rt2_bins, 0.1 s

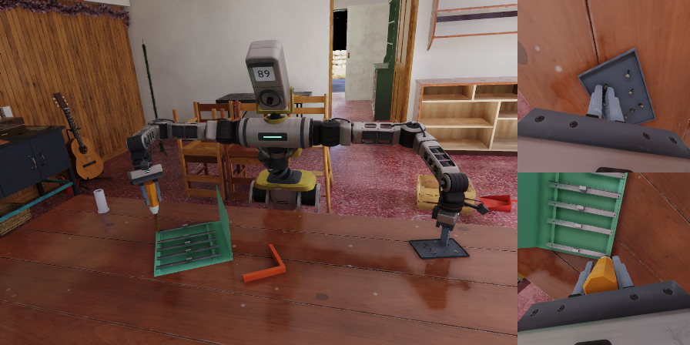R 421 -383 908, 16 21 -96, 81 -59 1, 33. L 314 610 775, 0 0 -100, 92 -40 0, 8. Base. Camera 1347 304 1417, -89 -27 -37, -26 96 -6

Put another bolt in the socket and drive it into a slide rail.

0 128 128 129 128 128 128 203 128 128 130 128 128 128 235 128 128 128
